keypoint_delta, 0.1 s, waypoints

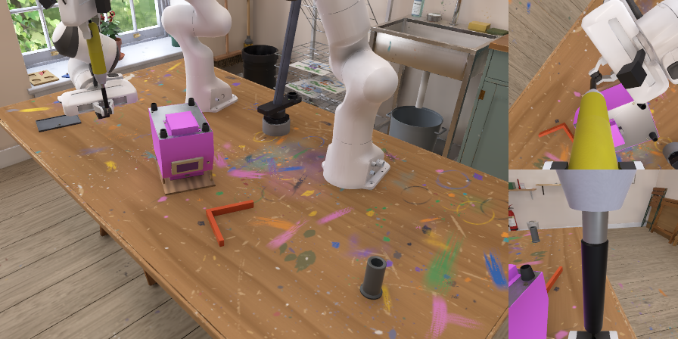R -398 502 1081, 51 16 -84, -85 0 -52, 2. L -393 285 1070, 0 100 0, 9 0 100, 33. Camera 735, 0 54 84, 100 0 0

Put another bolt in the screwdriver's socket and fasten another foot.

R500499500503498502496498498 L499502499495500468509500535
